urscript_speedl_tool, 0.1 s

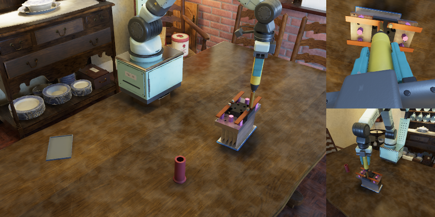R 348 554 1098, -1 100 0, -28 0 -96, 36. Camera 877, 0 55 84, 100 0 0

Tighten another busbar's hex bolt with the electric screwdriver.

speedl(in_tool([0.001, -0.001, 0.007, 0.00, 0.00, 0.00]), a=5)
rq_move(186)
